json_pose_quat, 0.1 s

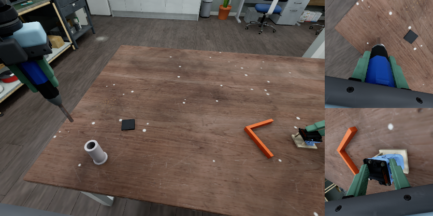R 567 -491 818, 0 60 -80, 0 -80 -60, 39. L 440 331 1047, 0 0 -100, 58 -81 0, 33. Base. Head 8 48. Camera 205 12 1267, 66 9 -74, 14 -99 0
{"right": {"position": [0.567, -0.491, 0.818], "rotation": [0.313, -0.950, 0.001, -0.002], "gripper": 0.039}, "left": {"position": [0.440, 0.331, 1.047], "rotation": [0.001, -0.952, -0.307, -0.001], "gripper": 0.033}, "base": [0.000, 0.000, 0.000], "head": [0.138, 0.839]}

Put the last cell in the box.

{"right": {"position": [0.567, -0.492, 0.811], "rotation": [0.297, -0.955, 0.001, 0.000], "gripper": 0.038}, "left": {"position": [0.441, 0.330, 1.048], "gripper": 0.000}}
